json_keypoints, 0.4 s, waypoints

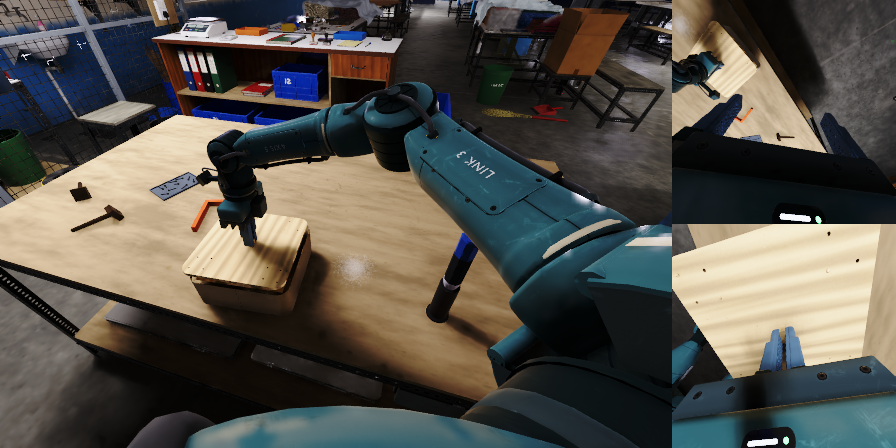R 579 -80 123, -1 5 -100, 79 -62 -4, 7. L 531 175 483, 0 0 -100, 0 100 0, 110. Base. Head -28 42. Camera 103 -40 562, 65 -35 -67, -48 -88 0
{"right": {"points": [580.0, -86.3, 242.4, 568.4, -71.7, 123.0, 589.8, -88.4, 122.0]}, "left": {"points": [531.0, 175.5, 603.1, 531.2, 240.2, 483.0, 531.1, 110.2, 483.3]}, "base": [0.0, 0.0, 0.000], "head": [-0.496, 0.735]}

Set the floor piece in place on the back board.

{"right": {"points": [580.4, -85.5, 239.9, 571.7, -72.3, 120.5, 587.8, -84.8, 119.7]}, "left": {"points": [530.6, 175.3, 603.3, 530.8, 240.0, 483.1, 530.6, 110.0, 483.4]}, "base": [0.2, 0.2, 0.000], "head": [-0.495, 0.735]}
